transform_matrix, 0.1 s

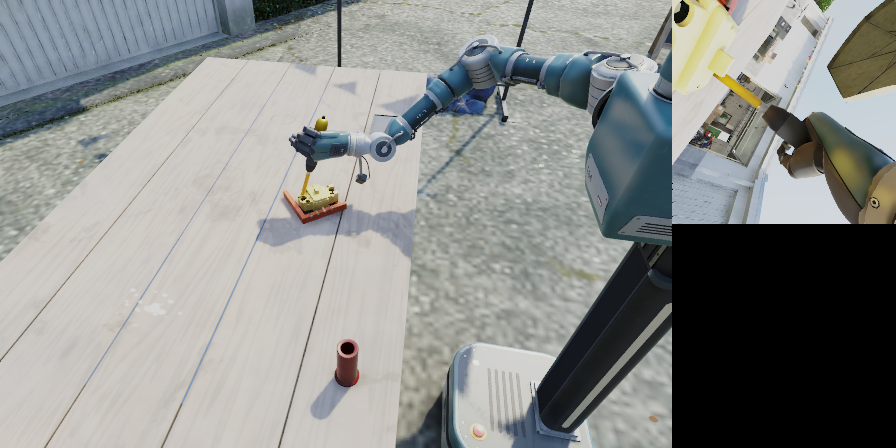R 722 -238 939, 93 -35 8, 34 93 14, 0, tips 11 46 121, 17 53 124, 6 40 73, -10 40 71, -24 38 68. Base. Camera 422 677 1538, 15 -71 -69, -98 -20 -1
matrix: 0.126 0.340 0.932 0.722 0.107 0.929 -0.354 -0.238 -0.986 0.144 0.080 0.939; gripper: 0.000; thumb: 0.011 0.046 0.121; index: 0.017 0.053 0.124; middle: 0.006 0.040 0.073; ring: -0.010 0.040 0.071; little: -0.024 0.038 0.068
base: 0.000 0.000 0.000

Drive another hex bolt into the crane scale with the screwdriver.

matrix: 0.163 0.332 0.929 0.716 0.090 0.933 -0.349 -0.240 -0.983 0.140 0.122 0.924; thumb: 0.019 0.073 0.107; index: 0.023 0.025 0.108; middle: 0.006 0.040 0.070; ring: -0.010 0.040 0.067; little: -0.021 0.039 0.060
